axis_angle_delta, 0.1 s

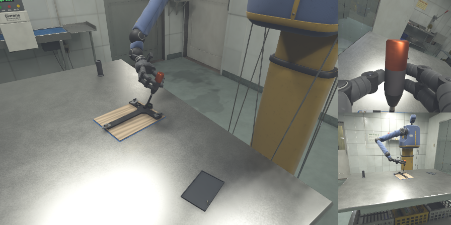R 546 -335 193, 11 95 -29, 94 -1 33, 27, tips 0 -26 176, 15 24 177, -15 24 178. Base. Camera 1064 524 669, -48 -69 -54, -82 57 0

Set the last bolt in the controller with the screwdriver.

position: 0.3 4.4 -0.7; rotation: -0.58 -0.56 0.59 11.3; gripper: 1.3; thumb: 0.0 1.9 -0.7; index: 0.0 -1.4 -0.4; middle: 0.0 -1.5 -0.5
base: 0.0 0.0 0.0
